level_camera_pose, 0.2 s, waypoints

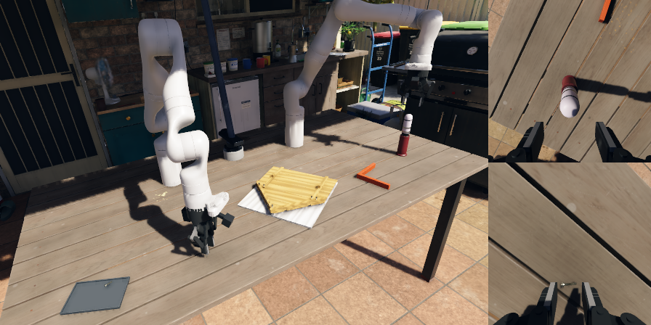R -150 592 644, 3 100 -2, -37 -1 -93, 27. L 691 385 1219, 0 100 1, -85 0 53, 56. Camera 641, -3 46 89, 100 7 0
R462648411503600498463499407027 L673596555500600501415500553056

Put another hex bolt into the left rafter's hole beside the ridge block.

R463647411501600495456496410014
